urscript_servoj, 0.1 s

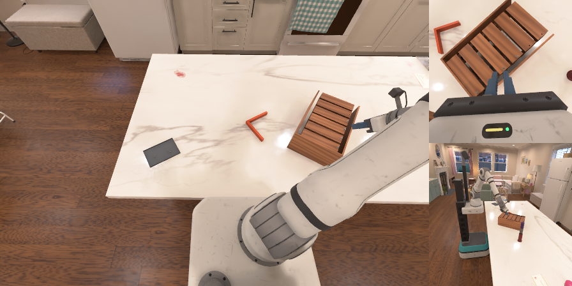R joints 59 33 106 46 45 -112, 434 -405 182, 48 19 -85, 32 -95 -3, 12. Torso joints 502. Base. Head 0 58. Camera -7 150 759, 53 0 -85, 0 -100 0
servoj([1.0344, 0.5728, 1.8531, 0.7979, 0.7896, -1.9475])
rq_move(227)
set_torso([0.502])
set_base([0.000, 0.000, 0.0000])
set_head([0.0011, 1.0101])

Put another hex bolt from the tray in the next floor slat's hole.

servoj([0.9925, 0.5317, 1.9477, 0.8955, 0.7999, -1.8293])
set_base([0.000, 0.000, 0.0001])
